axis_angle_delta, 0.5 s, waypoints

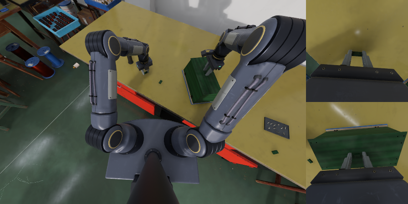R 498 -328 926, 0 1 -100, 98 17 0, 32. L 577 89 795, 1 -3 -100, 52 -86 3, 31. Base. Camera 33 1 1469, 39 2 -92, 5 -100 0

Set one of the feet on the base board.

right position: -1.7 8.7 6.4; rotation: -0.02 -0.01 1.00 21.5; gripper: 2.8
left position: -4.7 -2.2 9.3; rotation: -0.82 0.18 0.54 35.1; gripper: 2.1
base: 0.0 0.0 0.0
